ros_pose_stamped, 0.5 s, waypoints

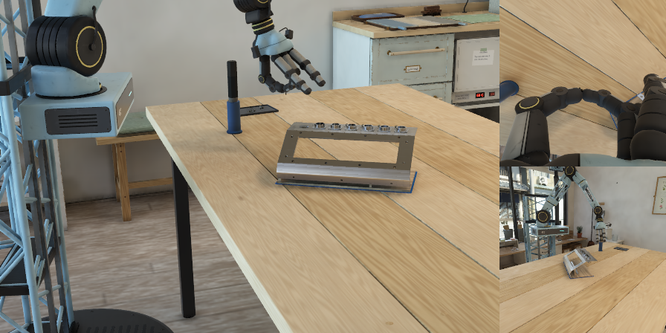R 584 351 146, 30 -3 -95, 64 -74 23, 0, tips 0 -13 157, 30 111 168, 0 8 160, -30 112 168. Camera 409 -1680 579, 3 95 -31, 100 -4 -3
pose: {position: {x: 0.5841, y: 0.3511, z: 0.1464}, orientation: {x: 0.922, y: 0.356, z: 0.138, w: 0.071}}
gripper: {position: 0.0000}
thumb: {thumb_x: 0.0000, thumb_y: -0.0125, thumb_z: 0.1574}
index: {index_x: 0.0303, index_y: 0.1109, index_z: 0.1679}
middle: {middle_x: 0.0000, middle_y: 0.0083, middle_z: 0.1600}
ring: {ring_x: -0.0303, ring_y: 0.1117, ring_z: 0.1676}

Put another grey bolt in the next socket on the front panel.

pose: {position: {x: 0.6087, y: 0.2824, z: 0.1514}, orientation: {x: 0.985, y: -0.056, z: 0.083, w: 0.140}}
thumb: {thumb_x: 0.0000, thumb_y: -0.0114, thumb_z: 0.1568}
index: {index_x: 0.0303, index_y: 0.1110, index_z: 0.1677}
middle: {middle_x: 0.0000, middle_y: 0.0071, middle_z: 0.1587}
ring: {ring_x: -0.0303, ring_y: 0.1166, ring_z: 0.1632}
